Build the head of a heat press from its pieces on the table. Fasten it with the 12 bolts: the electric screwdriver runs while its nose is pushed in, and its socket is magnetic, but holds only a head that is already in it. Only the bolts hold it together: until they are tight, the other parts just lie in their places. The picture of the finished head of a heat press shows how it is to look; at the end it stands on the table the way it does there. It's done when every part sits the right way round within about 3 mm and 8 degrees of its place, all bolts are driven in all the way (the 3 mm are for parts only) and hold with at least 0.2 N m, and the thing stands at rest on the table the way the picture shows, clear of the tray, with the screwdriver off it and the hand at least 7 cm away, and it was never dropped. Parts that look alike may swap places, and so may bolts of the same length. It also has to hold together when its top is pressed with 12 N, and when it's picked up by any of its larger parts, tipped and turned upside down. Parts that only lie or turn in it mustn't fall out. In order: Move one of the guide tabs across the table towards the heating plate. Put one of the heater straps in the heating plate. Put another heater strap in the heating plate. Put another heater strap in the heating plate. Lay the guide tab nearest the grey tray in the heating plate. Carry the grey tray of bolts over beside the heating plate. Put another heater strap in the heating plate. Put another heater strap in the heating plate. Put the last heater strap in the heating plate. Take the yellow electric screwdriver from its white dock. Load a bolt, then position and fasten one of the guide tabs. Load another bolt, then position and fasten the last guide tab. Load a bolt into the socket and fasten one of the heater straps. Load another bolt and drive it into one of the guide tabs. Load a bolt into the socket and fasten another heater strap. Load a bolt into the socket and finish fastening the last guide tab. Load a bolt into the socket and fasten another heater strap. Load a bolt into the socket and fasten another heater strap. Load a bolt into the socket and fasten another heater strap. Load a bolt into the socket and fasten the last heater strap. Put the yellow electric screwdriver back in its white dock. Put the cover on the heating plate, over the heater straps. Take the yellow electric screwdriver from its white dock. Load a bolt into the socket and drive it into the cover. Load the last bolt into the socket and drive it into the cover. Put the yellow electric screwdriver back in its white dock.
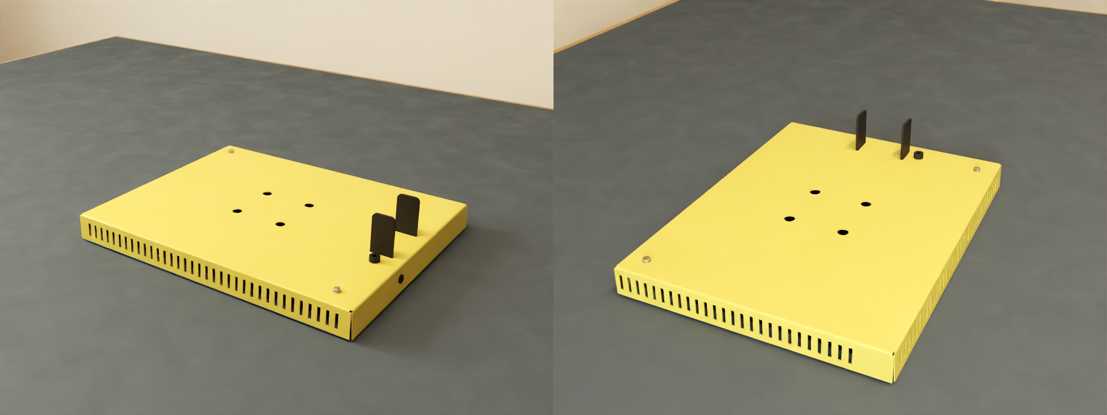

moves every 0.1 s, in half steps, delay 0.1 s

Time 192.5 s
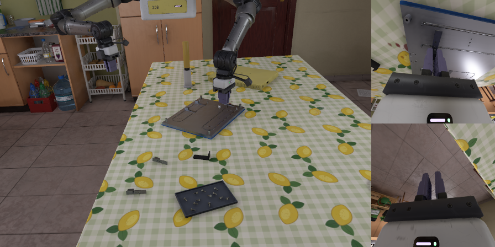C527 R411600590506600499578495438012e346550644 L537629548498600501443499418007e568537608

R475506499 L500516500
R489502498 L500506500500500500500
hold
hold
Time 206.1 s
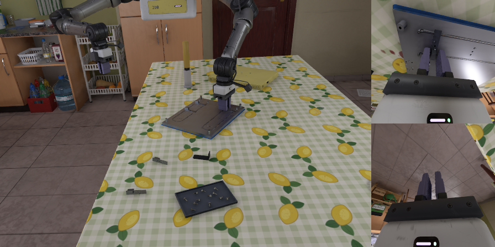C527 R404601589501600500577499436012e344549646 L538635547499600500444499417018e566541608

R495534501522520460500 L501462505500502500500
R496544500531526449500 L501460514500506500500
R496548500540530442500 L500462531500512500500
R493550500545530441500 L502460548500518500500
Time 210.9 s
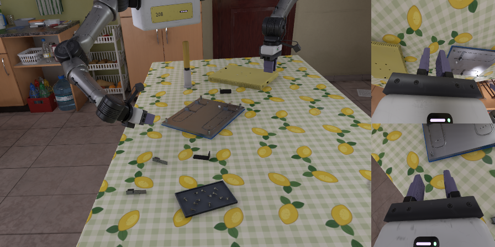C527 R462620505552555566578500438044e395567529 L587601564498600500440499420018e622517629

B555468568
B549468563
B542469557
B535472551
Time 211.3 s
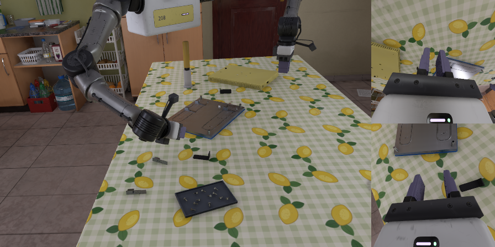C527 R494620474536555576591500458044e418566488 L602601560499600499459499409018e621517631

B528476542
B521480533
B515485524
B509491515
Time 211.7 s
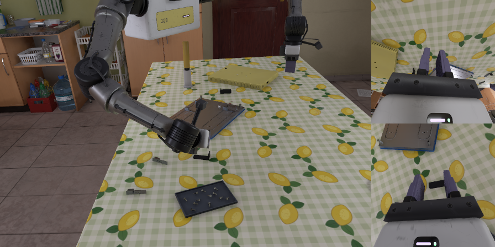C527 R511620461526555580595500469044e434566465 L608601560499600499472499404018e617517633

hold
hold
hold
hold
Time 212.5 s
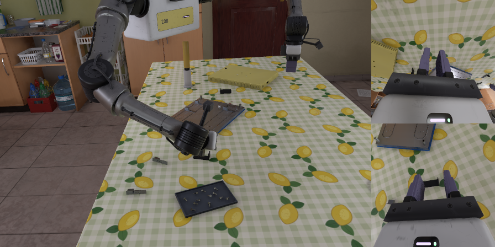C527 R515620460524555580596500472044e437566461 L608601561499600499474499403018e616517633

hold
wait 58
R500502500500500500471
R502510501
R504520500
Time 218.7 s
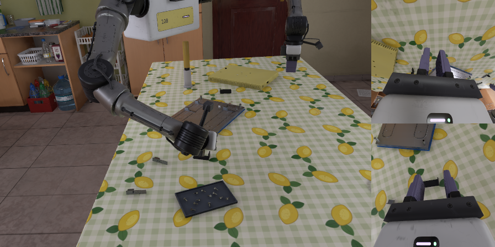C527 R515620460524555580596500472044e437566461 L608601561499600499474499403018e616517633

R506536501500498500500
R509550501
R508550502500498500500
R506542501
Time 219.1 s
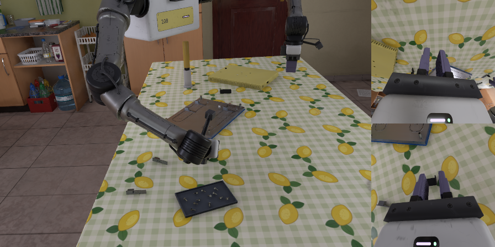C527 R516628460523555581596500473021e442570463 L608601561499600499474499403018e616517633

R504528500
R503516499
hold
hold
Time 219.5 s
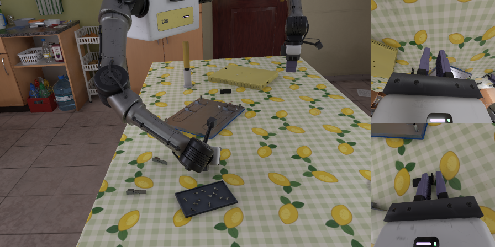C527 R517633460523555581596500473015e446573465 L608601561499600499474499403018e616517633

hold
R500500500500500500485
hold
hold
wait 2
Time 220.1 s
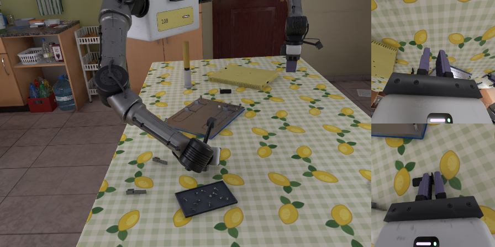C527 R517634460522555581596500473011e446573465 L608601561499600499474499403018e616517633

hold
R500500500
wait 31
R500496500
R498488499
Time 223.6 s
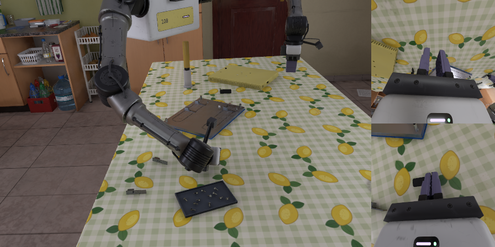C527 R517633460522555581596500473002e446573465 L608601561499600499474499403018e616517633

R498474499498498499500
R498462503
R500458516495494490500
R500462531488486477500
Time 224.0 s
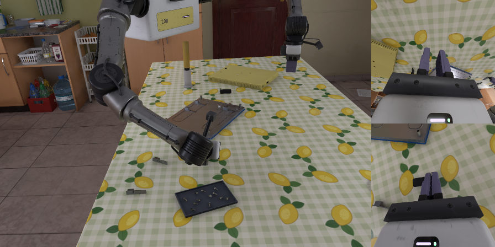C527 R517628460522556580597499474002e443571464 L608601561499600499474499403018e616517633

R500470554482476461500
R500476573475466448500e442492500
R497478590467458438500
R496480600461450430500
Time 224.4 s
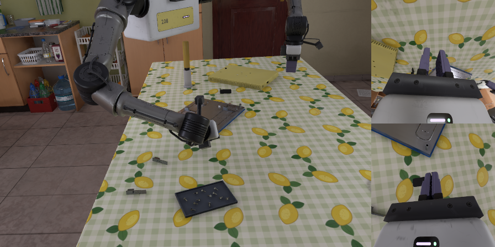C527 R517622470524560576596472492002e433569463 L608601561499600499474499403018e616517633

R496484607457444427500
R496488607456442429500
R497490606456440434500
R495494605455438435500
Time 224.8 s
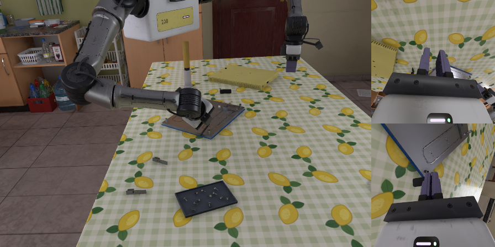C527 R515619495530569566558432545002e423569465 L608601561499600499474499403018e616517633

R497498606453436439500
R498500611452434440500e507518511
R499502614450432444500
R499508609450430447500
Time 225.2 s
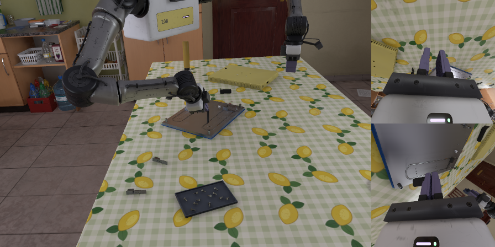C527 R514619517534576555498442582002e421572467 L608601561499600499474499403018e616517633

R498514604452432452500
R496518596453436458500
R496522580459444463500
R498526562467456473500
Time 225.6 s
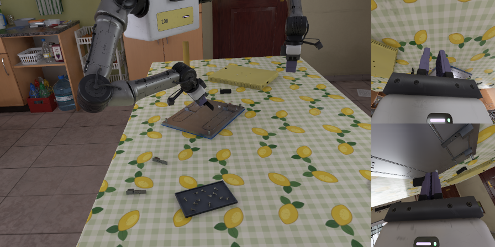C527 R514622538537582544444482581002e428581472 L608601561499600499474499403018e616517633

R497530543479470485500
R499534525488484493500
R499528509495494497500
R499518502
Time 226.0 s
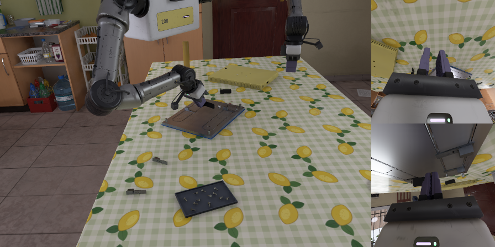C527 R513629546537584540428499569002e433586476 L608601561499600499474499403018e616517633

R498510499
hold
hold
hold
hold
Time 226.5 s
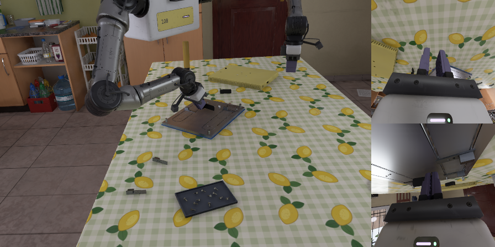C527 R513630546538584540428499570002e432587477 L608601561499600499474499403018e616517633

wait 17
R500502500
R500506500
R500510500
R500512500
R498510499
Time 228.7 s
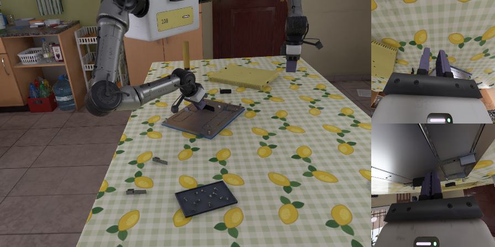C527 R513632546538584540428499570002e432587477 L608601561499600499474499403018e616517633

R498508499
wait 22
R500504500500500500514
R500502500500500500510
hold
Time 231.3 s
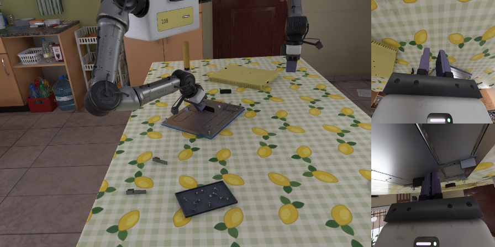C527 R513633546538583540428499569002e432588478 L608601561499600499474499403018e616517633

hold
hold
hold
hold
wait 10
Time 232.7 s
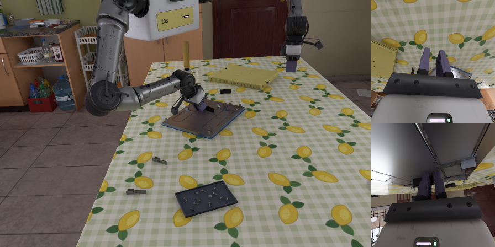C527 R513633546538583540428499569012e432588478 L608601561499600499474499403018e616517633

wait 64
R498494499 L498502496500502500500
R497488498 L493504489499504502524
R494474494 L483510474499506502500
R492462490 L474516458498510503500
R493460484497496501500 L462524439496516502500
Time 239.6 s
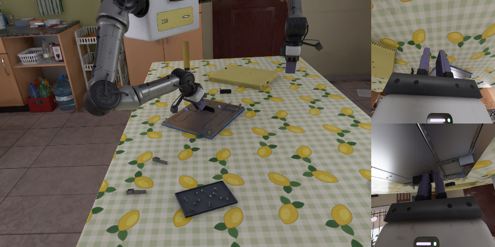C527 R512630546538583540428499569012e431587477 L607602558498600499472498404018e616518631

R499470474494492499530 L451532426495520504500e495522422
R510484460489484495500 L445536417495522504500
R521496442484474492500 L445536413494522506500
R529504424477464491500 L444536410492524505500e481532411
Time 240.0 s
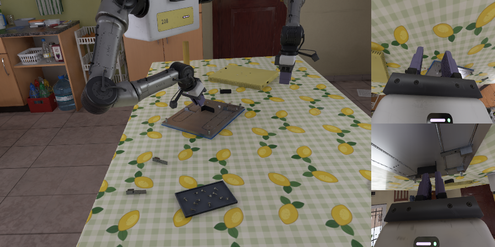C527 R512624542537584539425502567012e432582472 L599607546495600497461495408042e615523615

R535506407471456490500e530440455 L447536410492524505500
R538506399468450490500 L445534409493524503500
R541504394468446490500 L444532410492522505500
R541510394469446493500 L444538415492522505500
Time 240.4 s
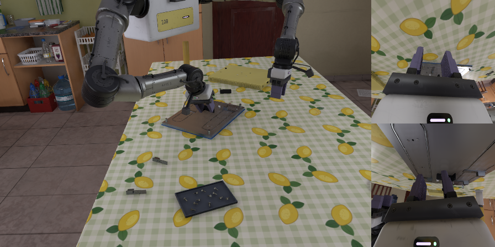C527 R519625522532589532409520537040e437570463 L586615525490599494445489417042e610529596

R542508392471446494500 L444536415491524504500
R542508392473444495500 L445532413492524502500
R540508391473442495500 L450530413492522502500e446538427
R537508396474444496500 L457528425492518502500
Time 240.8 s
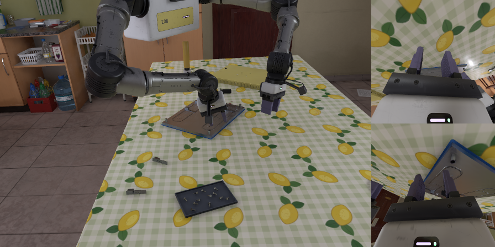C527 R528627500525594524404527494042e444561458 L574623507486599490432483429042e601539581

R537508401475444499500 L465528442493516503500
R534506413478450498500 L474520461495512501500
R532504428482458499500 L485512475
R521502450488470500500 L494504487498504499500
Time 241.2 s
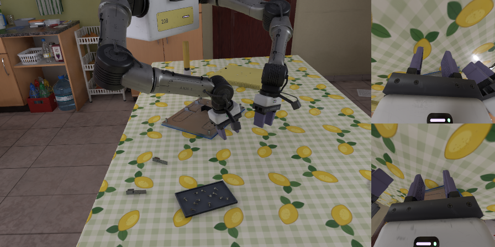C527 R536628479519597517415525454042e452555456 L566628494483598488424479438042e591546570

R514502469493482500500 L498502496
R507502485496492500500
hold
hold
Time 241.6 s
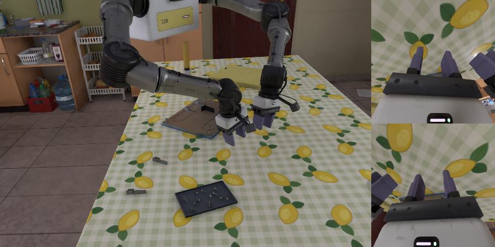C527 R540628471517598513423521440042e456554456 L566629492483598488423479440042e590547569

R500500500
hold
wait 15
B504495494
B513486482
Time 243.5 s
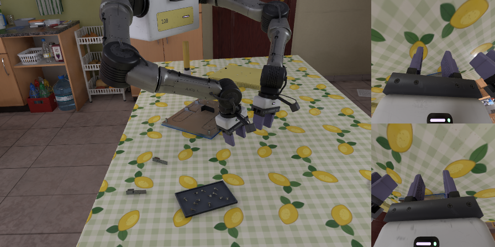C527 R540629471517598513423521440042e456554456 L566629492483598488423479440042e590547569

B523475468
B532466457
B540460448
B546458443
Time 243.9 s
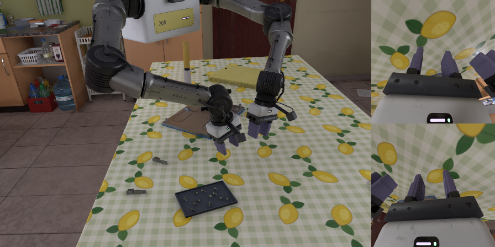C527 R532629458518598512419521445042e444554446 L559629478482598489420479444042e587547548

R500500500500498500500 B548459442
B546463445
B542470451
B535478461
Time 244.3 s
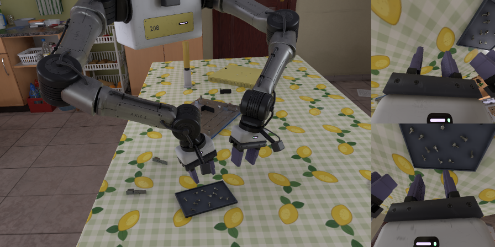C527 R508628420519598508411521459042e422554427 L538629435481598492411479460042e580547504

B524485473
B511493487
hold
hold
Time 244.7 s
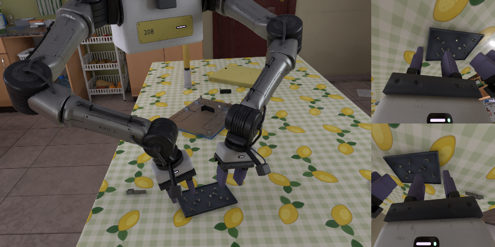C527 R495628404520598507408521467042e411554419 L527628416480598494408479468042e575547482

hold
hold
hold
hold
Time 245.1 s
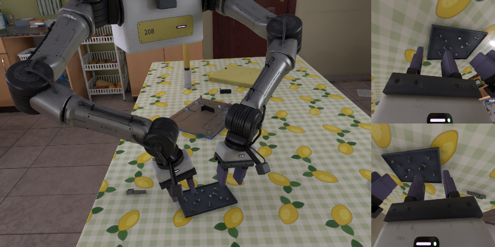C527 R496629406520598507408521467042e412554419 L528629418480598494408479468042e575547483

hold
hold
hold
hold
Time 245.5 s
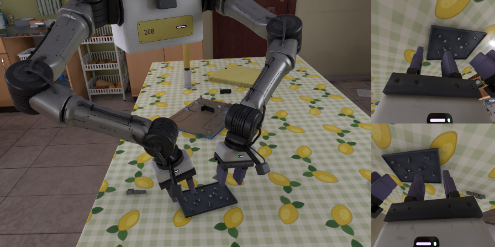C527 R496629406520598507408521467042e412554419 L528629418480598494408479468042e575547483

hold
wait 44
R500510500 L497508501
R497522501 L494522499
R498534503 L491532499
